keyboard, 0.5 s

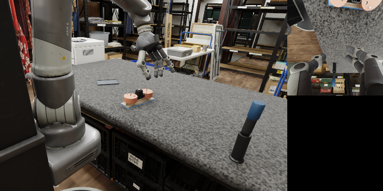R 61 213 752, 29 91 -29, 70 1 72, 61, tips 0 -41 176, 30 44 179, 0 44 178, -30 98 175. Base. Camera 427, 3 40 92, 100 -7 0

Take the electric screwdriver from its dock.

> d77 r28 s78 i6 e17 j5 x3 thumb 0 -11 3 index 0 5 2 middle 0 5 2 ring 0 24 -16
